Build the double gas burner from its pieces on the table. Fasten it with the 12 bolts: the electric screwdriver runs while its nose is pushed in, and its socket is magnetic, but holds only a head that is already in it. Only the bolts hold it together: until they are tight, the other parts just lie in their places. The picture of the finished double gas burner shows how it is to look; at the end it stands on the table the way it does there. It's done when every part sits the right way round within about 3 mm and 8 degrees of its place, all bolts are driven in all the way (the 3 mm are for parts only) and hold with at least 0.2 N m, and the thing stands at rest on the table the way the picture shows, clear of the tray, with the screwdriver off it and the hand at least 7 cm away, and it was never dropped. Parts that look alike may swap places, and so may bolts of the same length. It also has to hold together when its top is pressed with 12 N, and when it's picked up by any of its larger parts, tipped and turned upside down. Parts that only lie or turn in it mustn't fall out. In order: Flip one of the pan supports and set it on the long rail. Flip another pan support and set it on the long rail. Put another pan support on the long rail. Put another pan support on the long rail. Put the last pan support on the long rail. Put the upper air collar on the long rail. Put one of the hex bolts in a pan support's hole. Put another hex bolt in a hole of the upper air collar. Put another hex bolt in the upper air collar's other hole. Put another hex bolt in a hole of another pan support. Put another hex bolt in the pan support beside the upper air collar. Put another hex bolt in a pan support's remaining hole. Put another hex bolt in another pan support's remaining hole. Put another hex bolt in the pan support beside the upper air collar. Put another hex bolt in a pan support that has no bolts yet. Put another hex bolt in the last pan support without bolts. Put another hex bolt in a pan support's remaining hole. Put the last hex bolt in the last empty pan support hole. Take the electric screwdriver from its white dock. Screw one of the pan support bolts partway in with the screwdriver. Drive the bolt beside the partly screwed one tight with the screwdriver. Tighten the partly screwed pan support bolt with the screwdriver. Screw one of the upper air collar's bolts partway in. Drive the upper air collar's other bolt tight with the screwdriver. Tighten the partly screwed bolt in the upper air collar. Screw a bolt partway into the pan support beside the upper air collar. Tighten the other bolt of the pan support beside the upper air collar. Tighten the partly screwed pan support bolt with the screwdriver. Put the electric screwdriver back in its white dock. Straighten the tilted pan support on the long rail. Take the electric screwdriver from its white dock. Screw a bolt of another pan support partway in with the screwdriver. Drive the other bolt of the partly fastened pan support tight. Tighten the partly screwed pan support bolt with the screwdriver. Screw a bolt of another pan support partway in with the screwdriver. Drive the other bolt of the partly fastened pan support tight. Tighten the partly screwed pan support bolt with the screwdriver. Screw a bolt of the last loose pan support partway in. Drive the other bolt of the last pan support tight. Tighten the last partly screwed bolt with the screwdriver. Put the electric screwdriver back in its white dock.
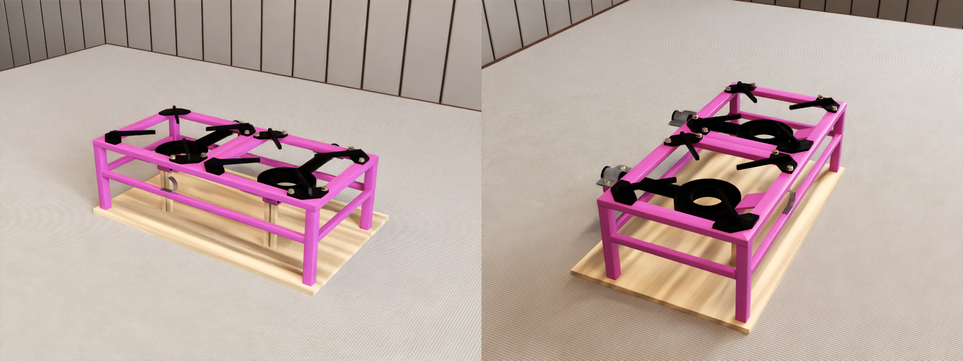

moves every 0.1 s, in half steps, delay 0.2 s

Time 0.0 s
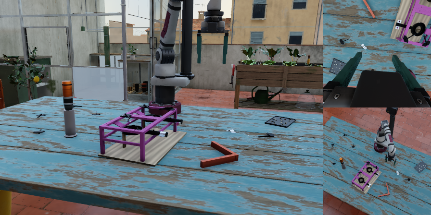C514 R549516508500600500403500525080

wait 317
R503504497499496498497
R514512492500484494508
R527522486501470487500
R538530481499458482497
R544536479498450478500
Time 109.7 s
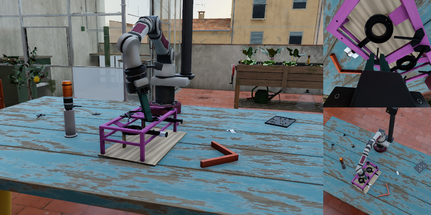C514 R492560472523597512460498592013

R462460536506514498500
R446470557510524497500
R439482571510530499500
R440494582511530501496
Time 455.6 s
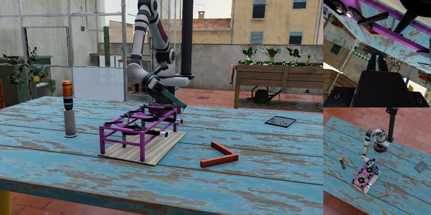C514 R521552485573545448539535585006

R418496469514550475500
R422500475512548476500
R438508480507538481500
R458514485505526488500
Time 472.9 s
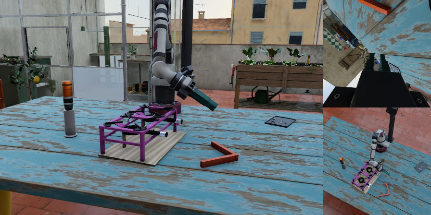C514 R554555494582555482475562575014

R569512551477444515500
R564514550477446513500
R562516549477446513500
R561518547479444512500
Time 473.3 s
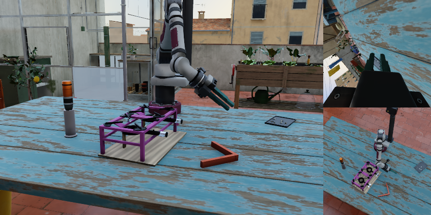C514 R570557505577564506441567545014

R563518546478444510500
R561518547477446509500
R560520549477446509500
R560518549477444509500
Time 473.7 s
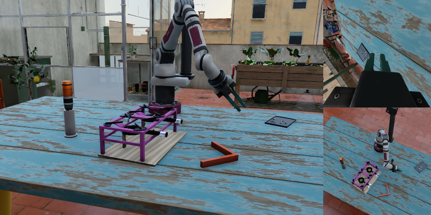C514 R584561515564573523424565505014

R559516546477444507500
R558516544479446506500
R558516544478446504500
R560516541478446504500
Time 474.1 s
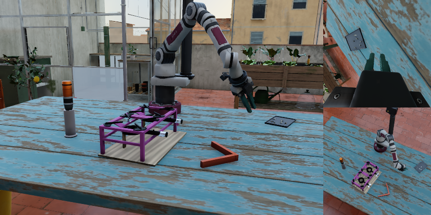C514 R598565525546582533427556462014

R559516539478446504500
R560516537476446503500
R562514534475446501500
R564514534475446501500
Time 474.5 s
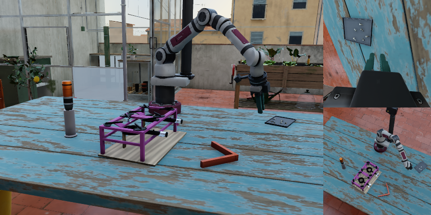C514 R611568535527590534448544426014

R564514534473446499500
R563512532473446499500
R561512530475448499500
R562516536474450497500
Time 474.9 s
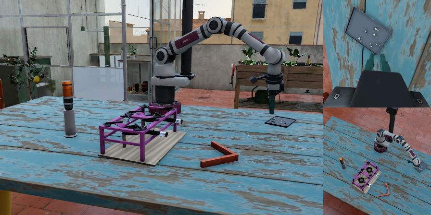C514 R624572542513596525484526405014

R561518539474452495500
R551518533478460496500
R538516522484472496500
R522510510491486498500
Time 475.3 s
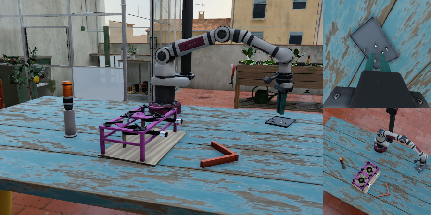C514 R638575550506599509522507403014

R507504504498496499500
hold
hold
hold
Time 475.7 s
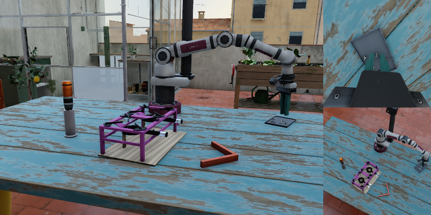C514 R643577553506600502535500406014

hold
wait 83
R495506497500498500500
R488516495500496500500
R484520496500494500500
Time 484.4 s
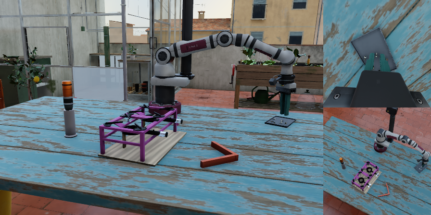C514 R643577553507600502535500406014

R487518498
R489516497500496500500
R491516498
R496516499
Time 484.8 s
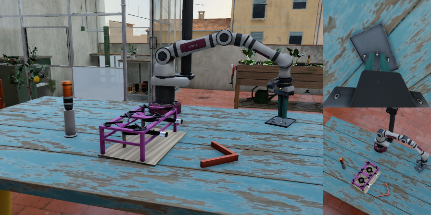C514 R640581552507600502538499407014

R498516499
R499512498
hold
hold
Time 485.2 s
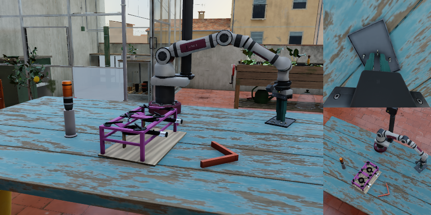C514 R639584552507600502539500408014

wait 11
R501502502500500500486
hold
hold
hold
hold
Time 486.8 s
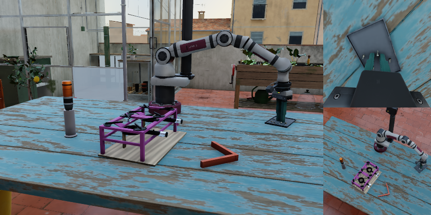C514 R639585552507600502539499408014

hold
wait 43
R495488497501500502500
R489464491499500504500
R468452474498500509500
